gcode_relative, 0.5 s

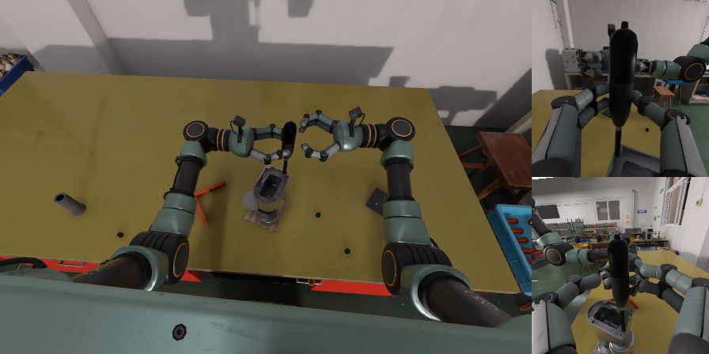R 532 -40 358, -11 99 0, 99 11 0, 48, tips 0 -33 130, 12 32 130, -12 32 130. L 529 -6 322, -4 -100 3, -100 4 -1, 26, tips 0 22 145, 12 -21 146, -12 -21 146. Base. Camera 124 7 799, 54 5 -84, 10 -100 0

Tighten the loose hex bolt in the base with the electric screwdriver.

T1 G91 G1 X0.0 Y0.0 Z0.0 A0.0 B0.0 C0.0 S47.8
T2 G91 G1 X0.4 Y0.0 Z-3.8 A0.0 B0.0 C0.0 S11.5
